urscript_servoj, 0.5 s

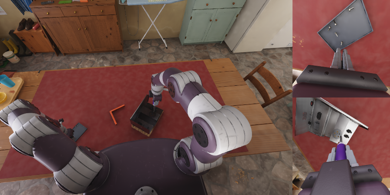R joints -9 9 82 50 0 40 -81, 435 -126 979, 0 1 -100, 100 0 0, 31. L joints 49 68 24 78 -12 13 148, 303 479 810, -7 -1 -100, 9 -100 0, 8. Torso joints 848. Base. Camera 12 -7 1710, 53 -7 -84, -13 -99 0
servoj([-0.1626, 0.1495, 1.4379, 0.8699, 0.0060, 0.6898, -1.4133]) # right
rq_move(172) # right
servoj([0.8493, 1.1790, 0.4175, 1.3629, -0.2027, 0.2330, 2.5833]) # left
rq_move(233) # left
set_torso([0.848])
set_base([0.000, 0.000, 0.0000])

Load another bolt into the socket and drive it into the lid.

servoj([-0.1630, 0.1592, 1.4395, 0.8662, 0.0068, 0.6814, -1.4139]) # right
rq_move(199) # right
servoj([0.8495, 1.1794, 0.4173, 1.3627, -0.2020, 0.2332, 2.5825]) # left
rq_move(230) # left
set_base([0.000, 0.000, 0.0001])
